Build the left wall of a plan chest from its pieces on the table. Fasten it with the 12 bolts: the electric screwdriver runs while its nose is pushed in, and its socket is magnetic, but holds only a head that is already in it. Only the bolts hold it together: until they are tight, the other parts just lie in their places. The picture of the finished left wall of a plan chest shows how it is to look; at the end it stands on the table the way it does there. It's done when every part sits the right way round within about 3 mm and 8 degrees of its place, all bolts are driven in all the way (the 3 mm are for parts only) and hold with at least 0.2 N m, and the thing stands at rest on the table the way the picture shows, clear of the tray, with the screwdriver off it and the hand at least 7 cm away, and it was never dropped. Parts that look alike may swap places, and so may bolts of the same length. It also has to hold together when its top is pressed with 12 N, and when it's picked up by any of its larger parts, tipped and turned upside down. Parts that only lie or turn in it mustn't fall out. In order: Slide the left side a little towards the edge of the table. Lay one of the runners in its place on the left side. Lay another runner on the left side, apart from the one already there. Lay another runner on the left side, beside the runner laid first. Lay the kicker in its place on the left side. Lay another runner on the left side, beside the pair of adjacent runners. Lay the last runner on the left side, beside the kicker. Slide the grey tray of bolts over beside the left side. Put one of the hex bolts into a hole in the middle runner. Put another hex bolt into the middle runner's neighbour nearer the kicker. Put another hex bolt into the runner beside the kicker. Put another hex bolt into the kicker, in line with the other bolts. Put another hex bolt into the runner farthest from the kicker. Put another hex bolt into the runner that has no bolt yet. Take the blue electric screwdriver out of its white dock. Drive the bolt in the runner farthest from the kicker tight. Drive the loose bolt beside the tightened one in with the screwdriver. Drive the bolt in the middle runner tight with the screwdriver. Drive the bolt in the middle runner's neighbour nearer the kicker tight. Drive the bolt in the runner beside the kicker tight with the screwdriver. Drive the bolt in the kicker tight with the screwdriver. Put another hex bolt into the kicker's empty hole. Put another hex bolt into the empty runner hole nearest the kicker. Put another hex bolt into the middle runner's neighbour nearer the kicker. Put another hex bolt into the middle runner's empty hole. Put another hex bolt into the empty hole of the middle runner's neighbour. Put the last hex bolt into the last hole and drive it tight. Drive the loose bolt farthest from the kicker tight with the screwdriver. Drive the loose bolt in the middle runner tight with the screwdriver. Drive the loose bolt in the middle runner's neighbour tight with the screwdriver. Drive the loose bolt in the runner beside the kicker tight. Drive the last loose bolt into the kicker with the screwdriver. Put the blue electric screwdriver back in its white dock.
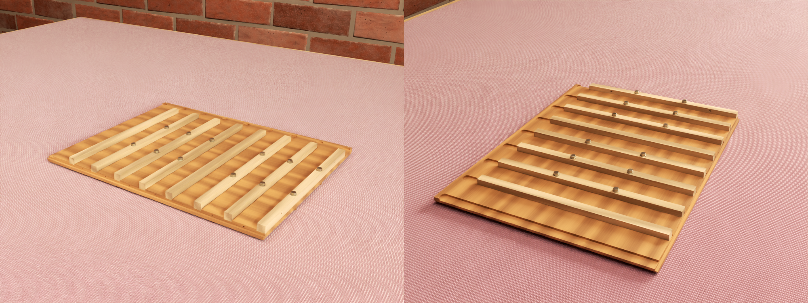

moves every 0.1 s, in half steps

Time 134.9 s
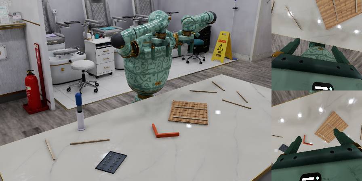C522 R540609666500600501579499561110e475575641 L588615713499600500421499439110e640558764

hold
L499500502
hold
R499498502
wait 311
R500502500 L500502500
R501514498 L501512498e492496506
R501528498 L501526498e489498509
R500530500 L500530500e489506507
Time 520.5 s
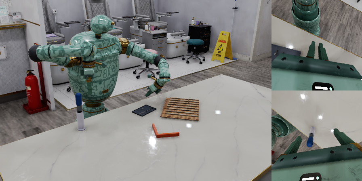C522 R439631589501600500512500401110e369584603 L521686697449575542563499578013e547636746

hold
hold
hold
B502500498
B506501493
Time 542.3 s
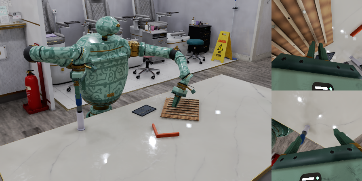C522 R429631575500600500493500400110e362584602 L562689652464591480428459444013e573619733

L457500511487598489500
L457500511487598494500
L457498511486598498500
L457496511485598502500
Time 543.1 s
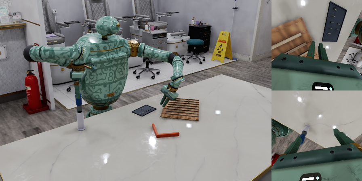C522 R429631575500600500494500400110e362584602 L543688657459590517446461575013e570625719

L459498510481594526500
L461496511480594529500
L460494513481590534500
L460492515482588538500
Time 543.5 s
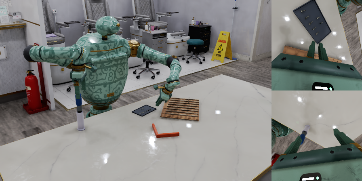C522 R429631575500600500494500400110e362584602 L534687660458584534516470594013e567629712

L458496512480586542500
L463506509483574541500
L468518509487558536500
L479524508490538524500
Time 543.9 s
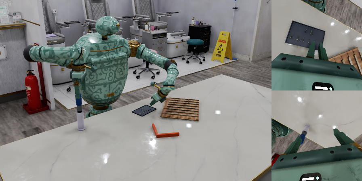C522 R429631575500600500494500400110e362584602 L526688662457576548570495571013e562635706

L488524505494518511500
L495518503
hold
hold
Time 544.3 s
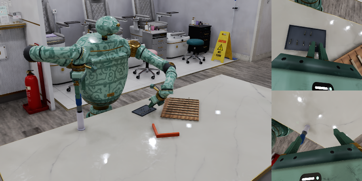C522 R429631575500600500494500400110e362584602 L525692663457575550576500565013e560639706

hold
hold
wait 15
L497506503500496500500
L494512506500492500500
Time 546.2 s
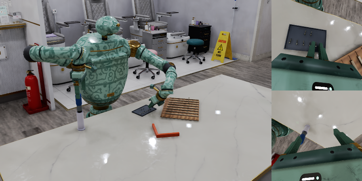C522 R429631575500600500494500400110e362584602 L525693663456575549574500567013e560639706

L494516506500490500500
L494518505
L497514501500496500500
L498508499
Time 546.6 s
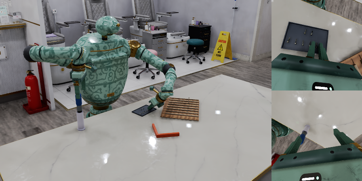C522 R429631575500600500494500400110e362584602 L524696664454575547571500570013e560642708

L500504500
hold
hold
L500500500500500500487
hold
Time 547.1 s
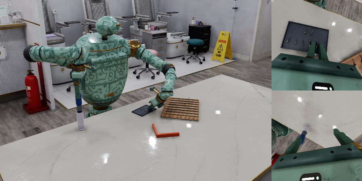C522 R429631575500600500494500400110e362584602 L524697664454575547571500570006e560642708

hold
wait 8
L499498502
L499494502
L499488502
